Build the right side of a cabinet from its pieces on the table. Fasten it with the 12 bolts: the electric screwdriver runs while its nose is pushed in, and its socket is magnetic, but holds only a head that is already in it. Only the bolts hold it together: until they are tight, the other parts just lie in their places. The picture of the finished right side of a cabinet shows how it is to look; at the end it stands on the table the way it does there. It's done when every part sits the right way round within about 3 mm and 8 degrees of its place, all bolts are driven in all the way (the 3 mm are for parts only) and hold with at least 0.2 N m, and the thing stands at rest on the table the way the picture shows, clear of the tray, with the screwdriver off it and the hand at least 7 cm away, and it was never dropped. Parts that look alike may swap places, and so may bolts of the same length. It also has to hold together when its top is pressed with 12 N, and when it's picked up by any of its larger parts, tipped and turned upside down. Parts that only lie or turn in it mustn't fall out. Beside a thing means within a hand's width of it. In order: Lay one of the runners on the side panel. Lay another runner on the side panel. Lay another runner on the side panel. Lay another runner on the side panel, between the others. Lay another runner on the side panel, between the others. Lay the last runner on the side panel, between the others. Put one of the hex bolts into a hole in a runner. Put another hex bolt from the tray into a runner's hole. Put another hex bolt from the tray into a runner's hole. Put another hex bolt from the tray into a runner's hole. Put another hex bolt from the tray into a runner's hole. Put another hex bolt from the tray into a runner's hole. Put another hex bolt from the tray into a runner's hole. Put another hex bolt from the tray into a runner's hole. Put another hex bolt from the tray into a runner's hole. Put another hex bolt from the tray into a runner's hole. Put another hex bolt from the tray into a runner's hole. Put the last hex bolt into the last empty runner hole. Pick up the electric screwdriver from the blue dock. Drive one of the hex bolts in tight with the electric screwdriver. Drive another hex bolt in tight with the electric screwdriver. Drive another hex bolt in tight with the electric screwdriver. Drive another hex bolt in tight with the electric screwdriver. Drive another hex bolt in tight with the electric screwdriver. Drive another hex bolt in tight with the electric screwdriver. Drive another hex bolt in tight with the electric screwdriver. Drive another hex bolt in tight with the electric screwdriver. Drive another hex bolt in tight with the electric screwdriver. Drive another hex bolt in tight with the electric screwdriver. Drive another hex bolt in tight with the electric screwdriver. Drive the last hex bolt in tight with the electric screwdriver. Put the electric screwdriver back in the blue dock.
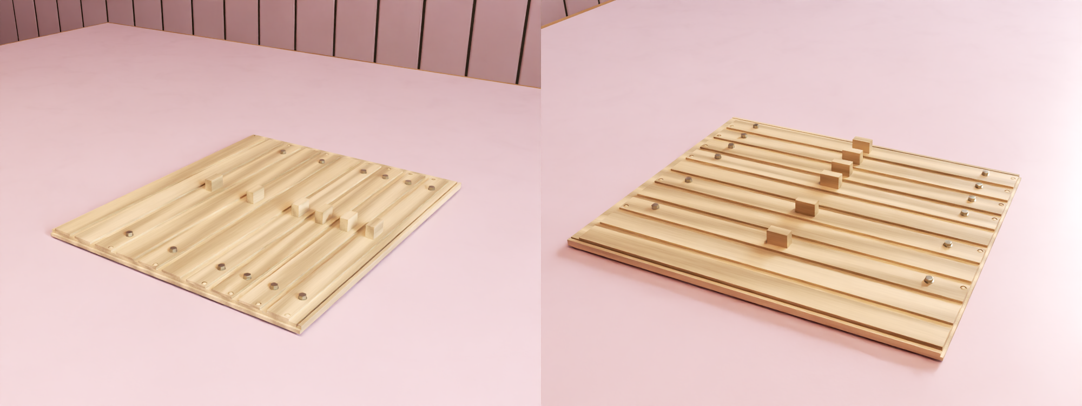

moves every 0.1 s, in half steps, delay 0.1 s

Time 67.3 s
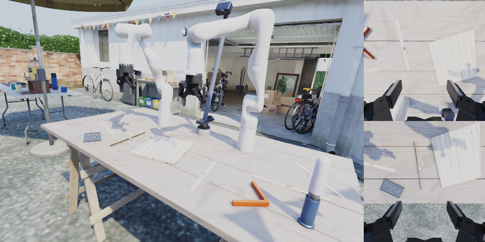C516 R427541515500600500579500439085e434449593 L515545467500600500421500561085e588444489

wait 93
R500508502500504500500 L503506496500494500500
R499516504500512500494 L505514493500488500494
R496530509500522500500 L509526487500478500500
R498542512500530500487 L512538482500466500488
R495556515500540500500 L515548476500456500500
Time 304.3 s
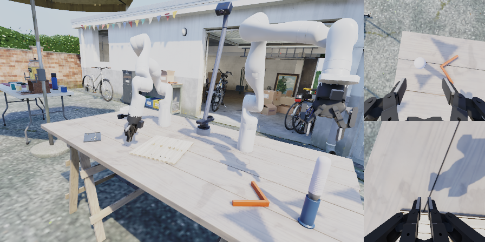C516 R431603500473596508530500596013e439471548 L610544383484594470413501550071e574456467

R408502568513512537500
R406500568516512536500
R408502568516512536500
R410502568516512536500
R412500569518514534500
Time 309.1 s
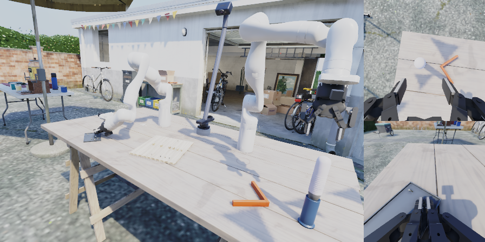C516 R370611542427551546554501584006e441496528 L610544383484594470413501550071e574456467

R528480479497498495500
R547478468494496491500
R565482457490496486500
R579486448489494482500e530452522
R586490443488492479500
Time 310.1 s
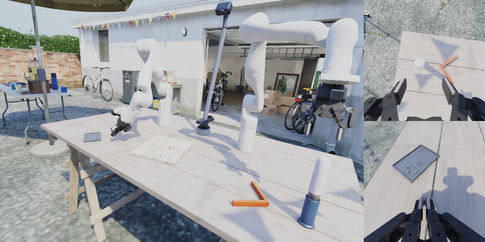C516 R406605519441576527543501590006e450477538 L610544383484594470413501550071e574456467

R591492438488492475500
R593492438489490473500
R591494440489490473500
R589492438489492473500
R591494440491492474500
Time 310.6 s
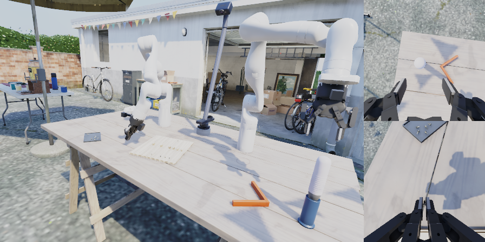C516 R432603504459590515535501594006e451473542 L610544383484594470413501550071e574456467

R591494440491492474500
R593496440491490474500e499506494
R591494438491490474500
R593494438491490474500
R591494440493492474500
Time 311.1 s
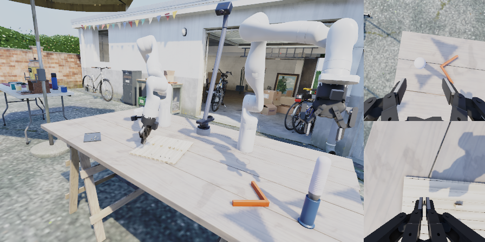C516 R457601488480598505527501596006e450474541 L610544383484594470413501550071e574456467

R593494440493492472500
R593494440493492472500
R593494440493492474500
R588496444495492475500e501534474
R581502448494492477500
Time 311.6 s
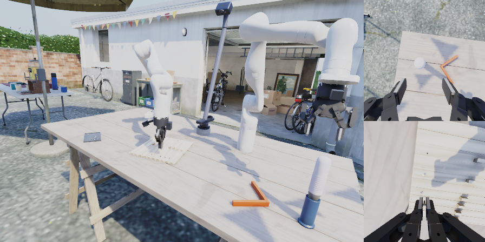C516 R482599473504600499520500598006e448481536 L610544383484594470413501550071e574456467

R563510459496494481500
R546516472497494485500
R525518484
R509516494
R502512498
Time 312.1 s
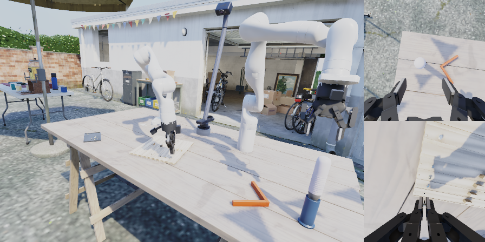C516 R495602465516599498515500599006e448490529 L610544383484594470413501550071e574456467

hold
hold
hold
hold
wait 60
R500506500
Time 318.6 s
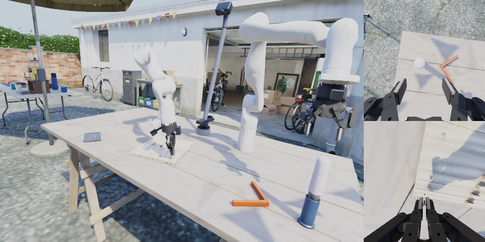C516 R495603465516599497515500599006e448491529 L610544383484594470413501550071e574456467

R500514502
R502524502
R502524500
R500518500
R498512500
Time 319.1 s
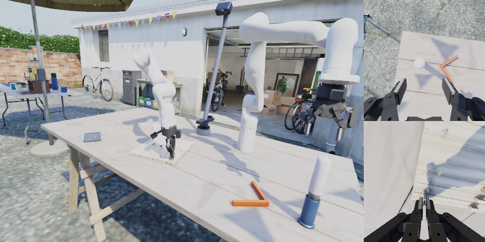C516 R495608465516599498515500599006e448493528 L610544383484594470413501550071e574456467

R498506500
R498504502
hold
R498500500
hold
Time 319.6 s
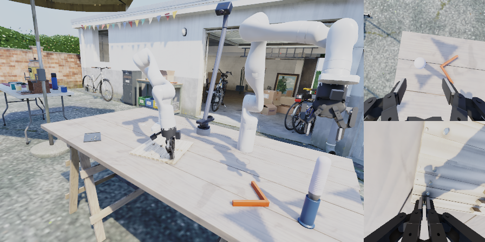C516 R495609465517599497515500599006e448493527 L610544383484594470413501550071e574456467

R498500498
R500502498
hold
R502502498
R504502501
hold
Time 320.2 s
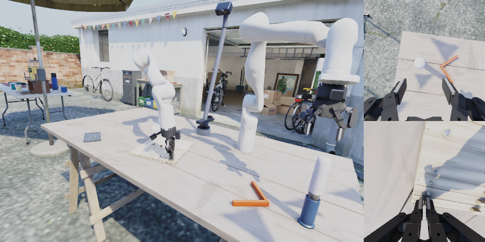C516 R495609465516599498515500599006e448494527 L610544383484594470413501550071e574456467

R504502503
R502502502
R500502502
R498500500
R498500500
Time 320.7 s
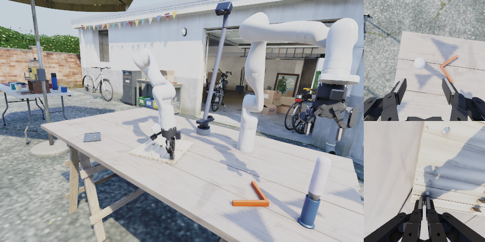C516 R495610465516599497515500599006e448494527 L610544383484594470413501550071e574456467

hold
R500502500
hold
hold
hold
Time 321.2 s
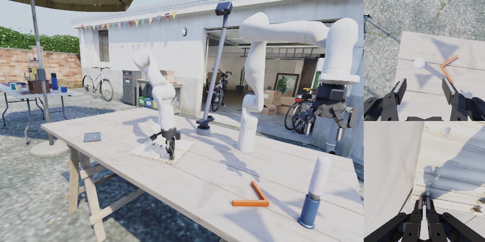C516 R495610465516599497515500599006e448494527 L610544383484594470413501550071e574456467

hold
hold
hold
hold
hold
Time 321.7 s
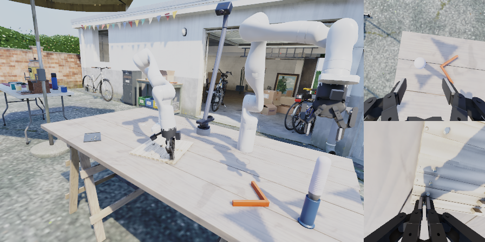C516 R495610465516599497515500599006e448494527 L610544383484594470413501550071e574456467

hold
hold
hold
hold
hold
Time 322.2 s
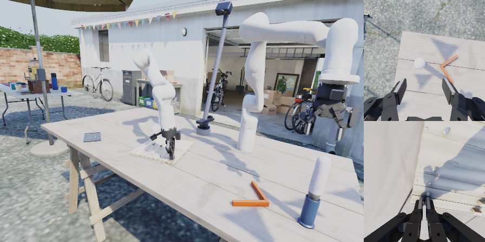C516 R495610465516599497515500599006e448494527 L610544383484594470413501550071e574456467

hold
hold
hold
hold
hold
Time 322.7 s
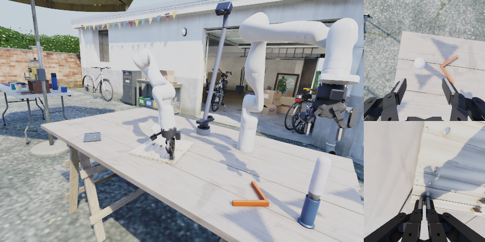C516 R495610465516599497515500599006e448494527 L610544383484594470413501550071e574456467

hold
R500502498
R500502498500500500514
R500502500500500500505
hold
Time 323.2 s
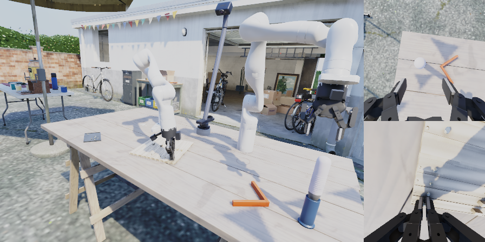C516 R495610465516599497515500599006e448494527 L610544383484594470413501550071e574456467

hold
R500498500
R500494500
R500486500
R498476502500502500500
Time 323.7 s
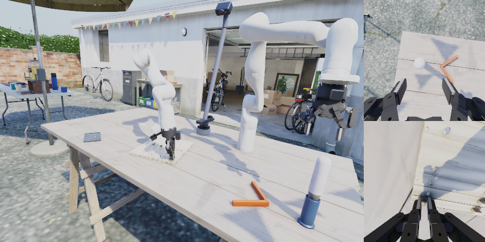C516 R495609465516599497515500599011e448494527 L610544383484594470413501550071e574456467

R489470506500506500500
R475470514500514500500
R457478524502524500500e483460533
R436484535502536500500
R423490542502546500500
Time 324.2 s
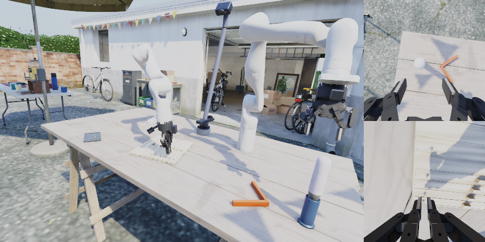C516 R488603469516599496528500596011e445487532 L610544383484594470413501550071e574456467

R411494548504550503500
R411496552504550503500
R411496552504552501500e480456551
R409496552504552501500
R411496552504552501500e466472551
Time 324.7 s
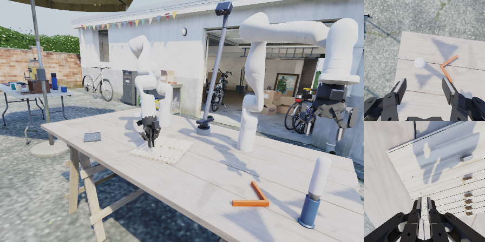C516 R465601481511599492569498573011e438474545 L610544383484594470413500550071e574456467

R411496552504552501500e447484551
R411498550504552501500
R411498548502552498500e464484548
R411498552504552499500e462488550
R408496554504552499500
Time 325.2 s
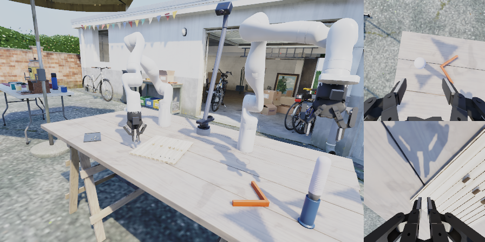C516 R441601494507599490595497532011e428469558 L610544383484594470413500550071e574456467

R413496553504550499500
R409498552504552499500e469492547
R408498554502552498500
R410500554502552498500e469496545
R411498552502552498500e469500545
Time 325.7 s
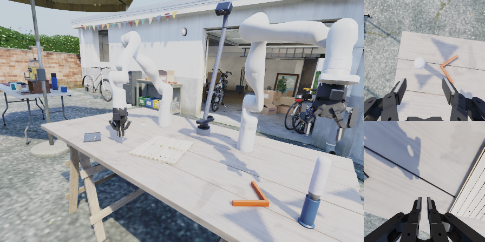C516 R417600508503600491599495484011e419466571 L610544383484594470413500550071e574456467

R411498552503552496500
R411498552503552496500e465506544
R411496552502552498500
R409496552502552498500e469508543
R413498551501550496500e465514544
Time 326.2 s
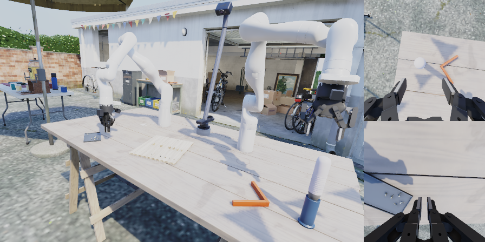C516 R393599521501600492580494440011e411466582 L610544383484594470413501550071e574456467

R415502551501550496500
R427504543500544498500e469516535
R439508533500534498500
R459512525500524498500
R477510512500514500500
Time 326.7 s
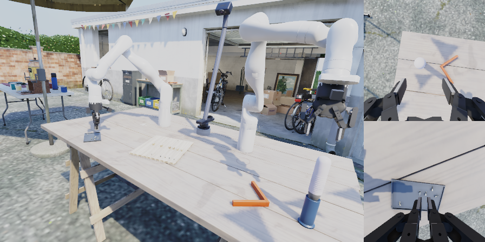C516 R374600532501600492550493414011e402470592 L610544383484594470413501550071e574456467

R491510504
hold
hold
hold
hold
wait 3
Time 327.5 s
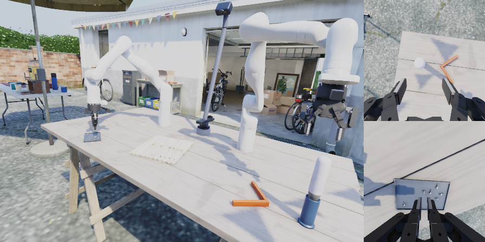C516 R372601533501600492547493412011e401471592 L610544383484594470413501550071e574456467

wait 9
R502504500
R504510501
R506520501
R510530502500498500500
R512536502500496500500
R510534502
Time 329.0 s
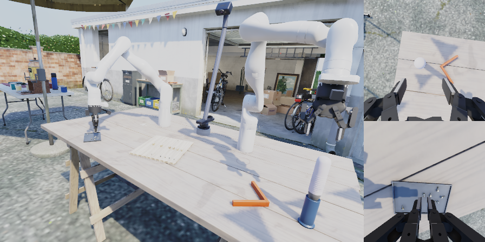C516 R373605533501600492547493412011e400473591 L610544383484594470413501550071e574456467

R504526501
R502518500
R500514502
R500508500
R500504500
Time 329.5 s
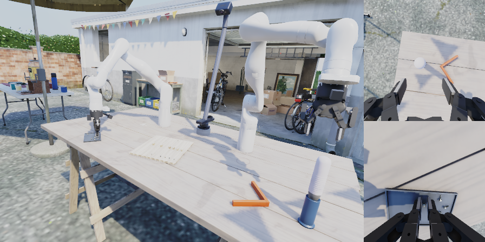C516 R374612533501600492548493413011e398476589 L610544383484594470413501550071e574456467

R500502500500500500489
hold
hold
hold
hold
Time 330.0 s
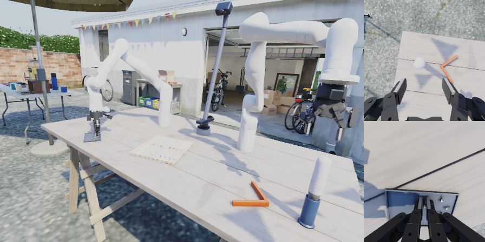C516 R374612533501600492548493413006e397476589 L610544383484594470413501550071e574456467

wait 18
R500498500
R500494500
R502484498500498500500
R503474496500496500500
R511472494503490496500
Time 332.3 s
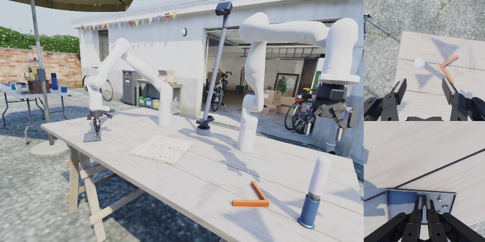C516 R375610533501600492549493413006e398475590 L610544383484594470413501550071e574456467

R522476490505482493500
R536484482508474491500
R545492478510466490500
R549498477512462488500
R548498474512462488500
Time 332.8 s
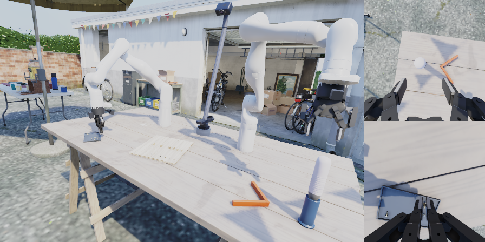C516 R383605530509600500567494426006e398475588 L610544383484594470413501550071e574456467

R550498475514462488500
R550498473514462490500
R550500473514462492500
R550500473516462493500
R550498475518460493500
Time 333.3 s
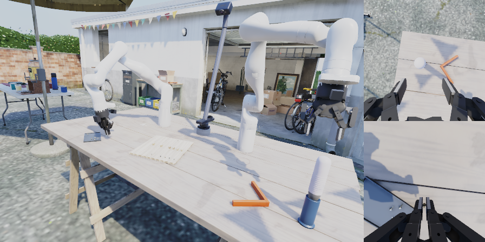C516 R396605523515598516588495453006e398482576 L610544383484594470413501550071e574456467

R550498475517460495500
R547498476517462497500
R548498474517462497500
R548496474516460499500
R549498477516460499500
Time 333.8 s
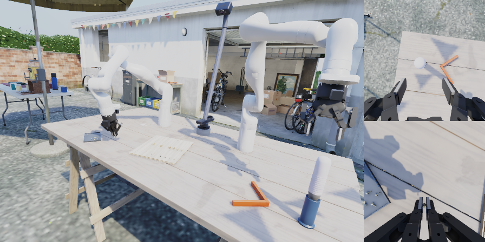C516 R409603517509593535599496486006e404489559 L610544383484594470413501550071e574456467

R548498474516460501500
R546498474518462503500
R548498474517462505500
R548498474515460505500
R547498476515460505500
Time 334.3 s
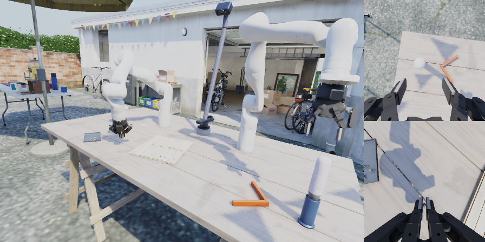C516 R421603511491587549598497522006e417495541 L610544383484594470413501550071e574456467

R548496474515462507500
R548498474515462509500
R546498474514460511500
R546498472514460511500
R546498474514460511500
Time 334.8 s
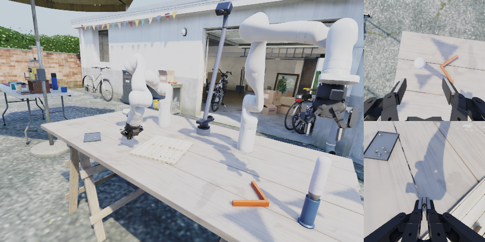C516 R434602504467578553584498555006e435501528 L610544383484594470413501550071e574456467

R546498474512460512500
R546496472510460514500
R546496472510460514500
R546496472510460514500
R546496472510460514500
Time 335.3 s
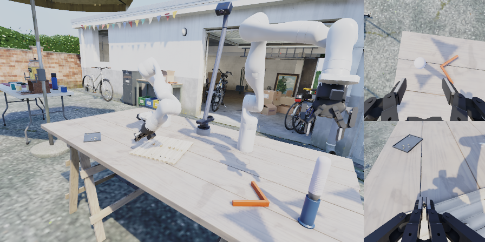C516 R446601497441568543559500581006e456505520 L610544383484594470413501550071e574456467

R546498472507460516500
R546496472505460515500
R546494470505460517500
R547496468503460517500
R546498470503460517500
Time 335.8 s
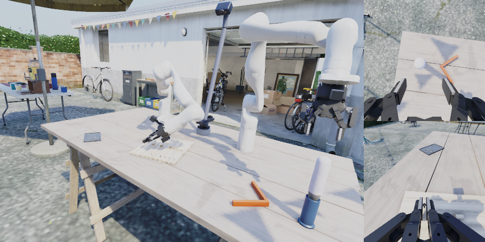C516 R458599489420555522526500597006e476508517 L610544383484594470413501550071e574456467

R544500472501462516500
R544504474501464515500
R535512478500470512500
R527516485499478508500
R514518490499486506500
